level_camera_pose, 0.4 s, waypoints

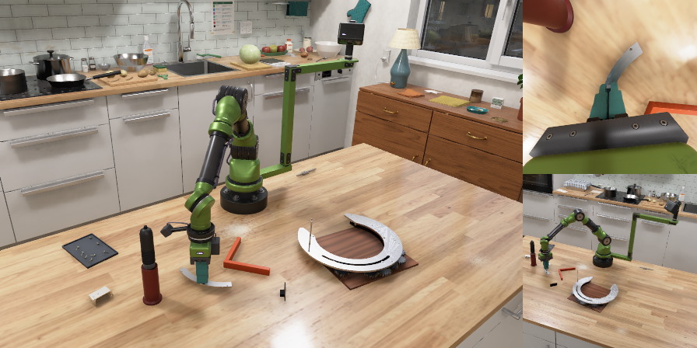R -133 718 903, 0 100 0, -5 0 100, 7. Camera 747, 1 42 91, 100 -3 0
R467680476500600500495500600007

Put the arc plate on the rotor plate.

R481670478500600500489500599000
